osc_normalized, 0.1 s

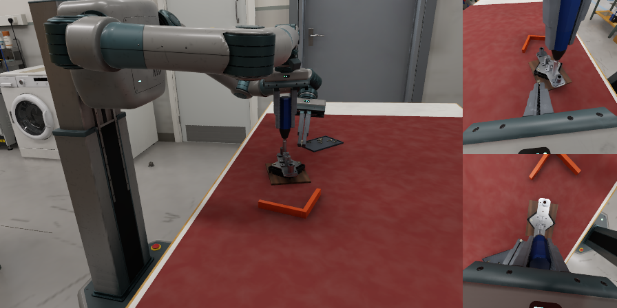R 529 87 156, -1 0 -100, -95 -30 1, 34. L 577 155 68, -2 -74 -67, -100 -4 8, 3. Base. Camera 672 -957 488, -28 88 -38, 96 27 -6

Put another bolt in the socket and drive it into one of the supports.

[0.000, 0.000, 0.000, 0.000, 0.000, 0.000, 0.62, -0.009, -0.041, -0.036, -0.055, -0.024, -0.014, 1.00, 0.000, 0.000, 0.000]
